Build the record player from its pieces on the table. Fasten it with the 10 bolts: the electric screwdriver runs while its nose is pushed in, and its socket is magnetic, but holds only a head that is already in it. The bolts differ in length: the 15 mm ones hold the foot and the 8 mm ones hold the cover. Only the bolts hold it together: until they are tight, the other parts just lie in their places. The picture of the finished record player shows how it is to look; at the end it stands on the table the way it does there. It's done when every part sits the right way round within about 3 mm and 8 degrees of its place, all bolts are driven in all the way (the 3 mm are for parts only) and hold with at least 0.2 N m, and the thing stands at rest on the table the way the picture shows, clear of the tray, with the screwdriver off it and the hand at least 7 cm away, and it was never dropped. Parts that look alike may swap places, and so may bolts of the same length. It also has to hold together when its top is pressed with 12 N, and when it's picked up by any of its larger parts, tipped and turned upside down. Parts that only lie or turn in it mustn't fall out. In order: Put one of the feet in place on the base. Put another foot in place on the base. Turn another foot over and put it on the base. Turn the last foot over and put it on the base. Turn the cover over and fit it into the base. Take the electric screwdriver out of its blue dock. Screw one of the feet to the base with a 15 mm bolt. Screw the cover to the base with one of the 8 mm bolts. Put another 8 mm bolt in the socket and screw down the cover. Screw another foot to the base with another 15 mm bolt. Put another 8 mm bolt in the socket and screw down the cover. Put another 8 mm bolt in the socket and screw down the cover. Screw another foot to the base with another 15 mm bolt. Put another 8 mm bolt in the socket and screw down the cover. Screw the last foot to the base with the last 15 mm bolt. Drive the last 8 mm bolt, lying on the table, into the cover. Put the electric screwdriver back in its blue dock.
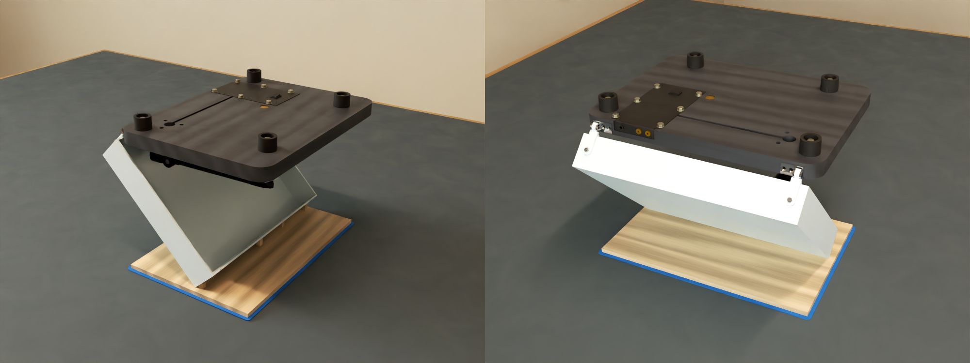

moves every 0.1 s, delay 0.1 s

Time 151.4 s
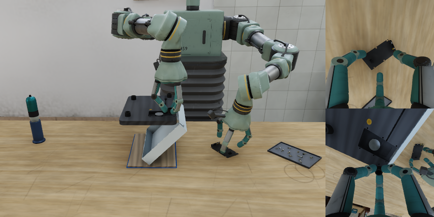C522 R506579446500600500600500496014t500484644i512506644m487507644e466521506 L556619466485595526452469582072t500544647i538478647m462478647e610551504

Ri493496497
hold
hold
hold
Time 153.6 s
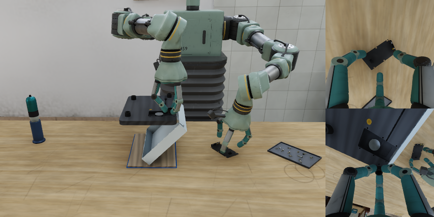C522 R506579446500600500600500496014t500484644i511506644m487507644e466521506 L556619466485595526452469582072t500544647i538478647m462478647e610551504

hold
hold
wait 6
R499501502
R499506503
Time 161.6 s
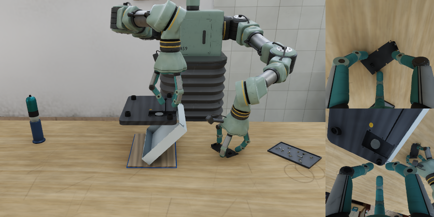C522 R505571447500600499600500496033t500475646i521512646m478512646e466516507 L556625466486596525453471583059t500538646i532482646m468482646e609554505

Lt500497500i497502500m504502500
Lt500496500i497502500m504502500
Li497501500
Lt500496500i496502500m504502500
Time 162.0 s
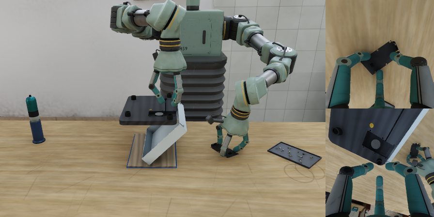C522 R505571447500600499600500496033t500475646i521512646m478512646e465516507 L556625466486596525453471583050t500534646i528484646m472484646e609554505

hold
Lm503502499
Li497501499
hold
hold
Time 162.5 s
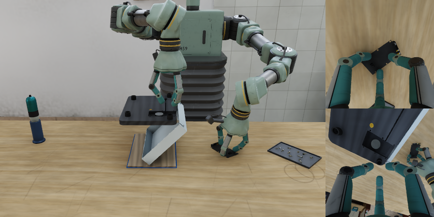C522 R505571447500600499600500496033t500475646i521512646m478512646e465516507 L556625466486596525453471583046t500531646i528485646m473485646e609554505

L500497502
L500495502
L500489502
L500484501
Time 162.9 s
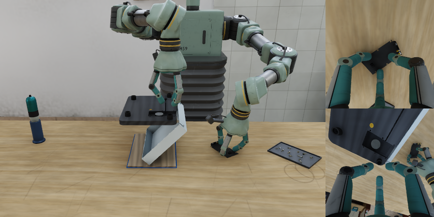C522 R505571447500600499600500496033t500475646i521512646m478512646e465516507 L556624466486596525453471583046t500531646i527485646m473486646e609554505

L500480501e500494498
L500481501
L500487502
hold
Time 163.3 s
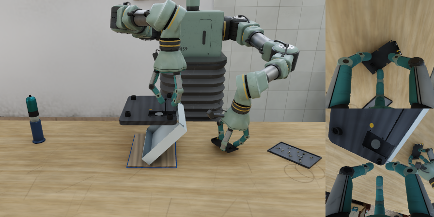C522 R505572447500600499600500496033t500475646i521512646m478512646e466517507 L556619466486596525453471583046t500531646i527485646m473486646e611551504

hold
hold
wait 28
R500498505499499497500t500499501i502501501m499501501 L500494502
R499498513498498492500 L499486503
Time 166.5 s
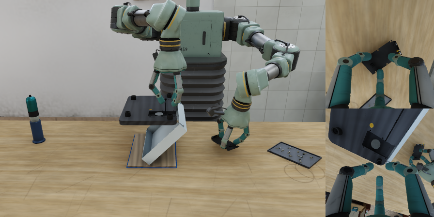C522 R505571447500600499600500496033t500475646i521512646m478512646e465517507 L556618466486596525453471583046t500531646i527485646m473486646e611551504

R498497521496497486500t500497500i503502500m498502500 L497478506500499502500
R497496527495496482500 L495474510501497507500
R497495529494495480500t500497500i503502500m497502500 L493473514503495513500
R497495530494495480500t500498500 L492473516504493517500
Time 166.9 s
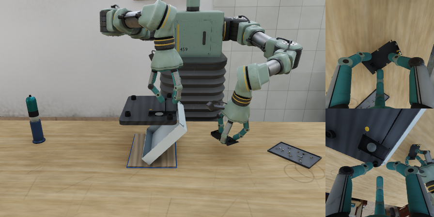C522 R505571453516599495599484501039t500472646i524513646m477514646e447522511 L555611468481595525453469582046t500531646i527485646m473486645e616549505

R498496530494494480500t500497500i503502500m497502500 L492473518504492520500
R498497530494494480500 L491472519504491521500
R498497531494494479500t500497500i503502500m497502500 L490471521505491521500
R498496531494495479500 L489471522505492521500
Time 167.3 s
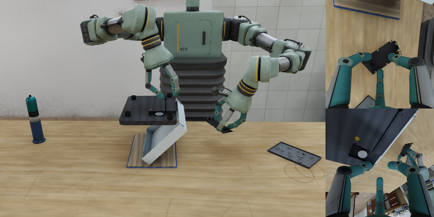C522 R505569464542590489590459510046t500469646i527516646m473516647e431532519 L550600475454585526454452575046t500531646i527485646m473486645e626554510

R498496530494495479500t500497500i503502500m497502500 L489472523505492521500
R498497529494495479500m498501500 L489471523504492522500
R498497529494494479500t500496500i503502500m497501500 L489471522504491522500
R498497529494494480500i502501500m498501500 L489471522505491522500e515530522
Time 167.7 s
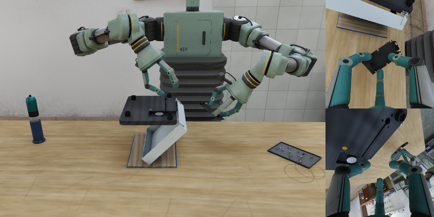C522 R505568473561578486579441518052t500466646i530517647m471517647e418544530 L546591481435572525460440569046t500531646i527485646m473486645e635561517

R498496529494494480500t500497500i503501500m497502500e479534531 L489472522505491522500
R498496529494495480500t500498500i502501500 L488472523505492522500
R499497529494495479500t500497500i503502500m497502500 L488473523504492521500
R500497529494495479500 L487472523504492521500
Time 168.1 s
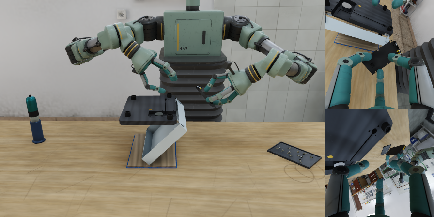C522 R505567482579560486561426527059t500463647i532518647m468519647e411555541 L542581488416551521471427562045t500531646i527485646m473486645e639572525

R501498527494494479500t500497500i503502500m497501500 L488472522504492521500
R501498525494494480500i502501500m498501500 L488473522505491522500
R503498523494494480500t500497500i503501500m497501500 L489473522505492522500
R505498521494495480500i502501500m498501500 L488473523504492522500
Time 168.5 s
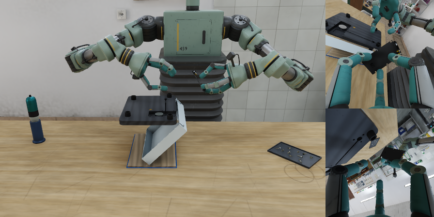C522 R505566491592538488539416537065t500460647i535520647m465520647e407565552 L537571495405528513484418555045t500531646i527485646m473486645e641583533

R508498520494495481500t500497500i502502500m497502500 L489474522504492521500
R510499518494496483500 L489477519504493518500
R515499516495496485500t500498500i502501500 L492482514503495513500
R522499515496497488500 L496489508501497508500
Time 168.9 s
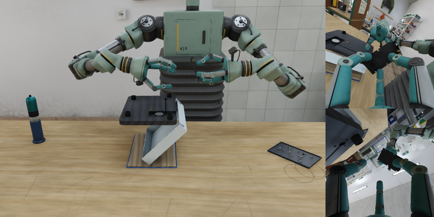C522 R508565498598516491518412544070t500457646i537522647m463522647e409575558 L533562502400504505499414550045t500531646i526486645m473486645e638592541

R526499511498497491500
R527500507498498494500
R522500503499499496500
R513500501
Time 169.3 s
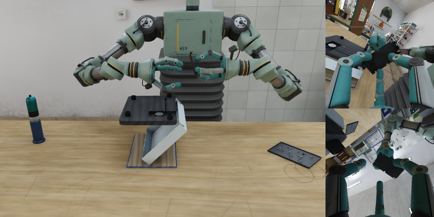C522 R516565501600505494508412547072t500456646i538522647m462522647e414581557 L532561503400500503502413550045t500531646i526486645m473486645e638594542

R505499501
hold
hold
hold
hold
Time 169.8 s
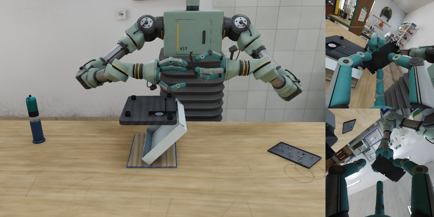C522 R518565501600504494507412547072t500456646i538522647m462522647e414582556 L532561503400500503502413550045t500531646i526486645m473486645e638594542

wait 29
R501499501
R506498501499500501500
R512498500499501502500
R515497500499501503500
R514498500499501502500
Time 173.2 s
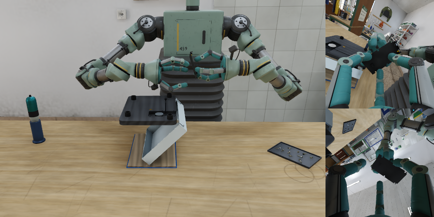C522 R521565501600506493508413548072t500456646i538522647m462522647e415581554 L532561503400500503502413550045t500531646i526486645m473486645e638594542

R512498500
R510499501t500504500i496498500m503498500
R507499501t500503500m504497500
Rt500504499i494497499m506497499
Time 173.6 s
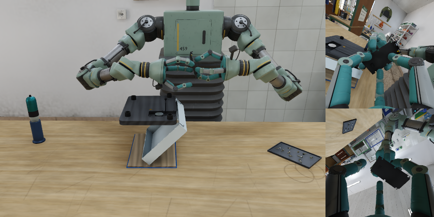C522 R525565501600506492509413549067t500459647i536521647m464521647e417581552 L532561503400500503502413550045t500531646i526486645m473486645e638594542

Rt500505499i494497499m506496499
Ri495497499m505497499
Rt500504500i496497500m504497500
Rt500503500i497498500m503498500
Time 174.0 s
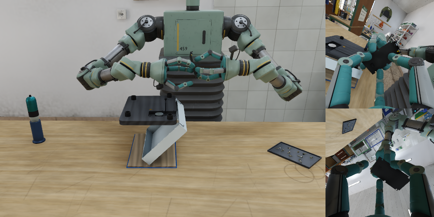C522 R525565501600506492509413549055t500463646i530517646m470517646e417581552 L532561503400500503502413550045t500531646i526486645m473486645e638594542

Rt500504500i496498500m504498500
hold
Rt500504500i497498499m504498499
Rt500502500i498499500m503499499
hold
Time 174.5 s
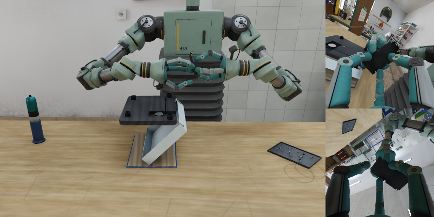C522 R525565501600506492509413549047t500468646i527515646m472516646e417581552 L532561503400500503502413550045t500531646i526485645m473485645e638594542

Rm503499499
Ri498499499
hold
hold
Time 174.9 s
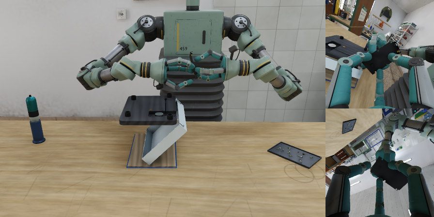C522 R525565501600506493509413549047t500469646i527515646m472516646e417581552 L532561503400500503502413550045t500531646i526485645m474485645e638594542

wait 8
Lt500501500i499500500m501500500
Lt500503501i502499501m499499501
Lt500510501i509494501m491494501
Lt500504501i505497501m496497501
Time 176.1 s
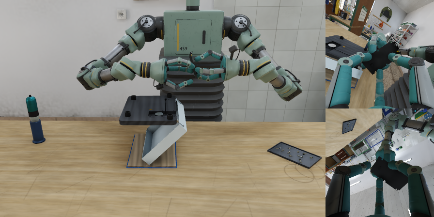C522 R525565501600506492509413549047t500469646i527515645m473515646e417581552 L532561503400500503502413550047t500532646i527485646m473485646e638594542

Lt500510500i510494500m489493500
Lt500510500i509495500m490495500
L501499501t500509500m492495500
L504499501
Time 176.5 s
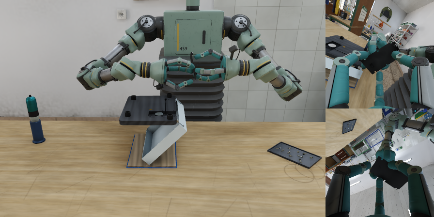C522 R525565501600506492509413549046t500469646i527515645m473515646e417581552 L532561503400500503502413550072t500544647i537478646m462478646e638594542

R493498500 L507499501
R485498499 L511499501m499500500
R479498496501501505500 L515498501
R480499493502502510500 L521499500
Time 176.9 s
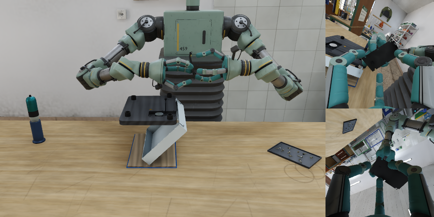C522 R522565500599507492509413549046t500469646i527515645m473515645e415580553 L535561503400500503502413550077t500547647i540477646m460477646e640593544

R483498489504504516500 L528499499
R486499486505505519500 L534500498500500499500
R488499484505506522500 L534499499499501494500
R489500482505506523500 L531498499498502487500
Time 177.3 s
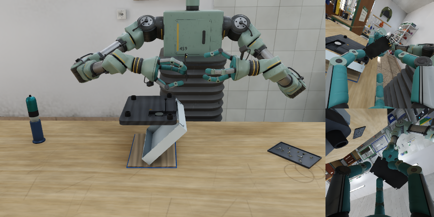C522 R515565495595528488530415543046t500469646i527515645m473515645e410568549 L546561502400502503500413550078t500547647i540477646m459477646e647590548

R489500482505506523500 L527497498497502481500
R488500481505506522500 L526497497497502478500
R489500482505506522500 L525498497497502478500
R489499481505506522500 L525498498497502478500
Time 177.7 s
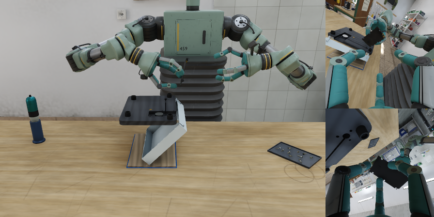C522 R511567488583553485555424535045t500469646i527514645m474515645e411556542 L555561501403525505482417553078t500547647i540477646m459477646e655576545

R490499482505506523500 L525498498497502478500
R490499482505506523500 L526498498497502478500
R490500482505506523500 L525498497497502478500
R490501482505506522500t500503500i496499500m503498500 L525499497497502478500
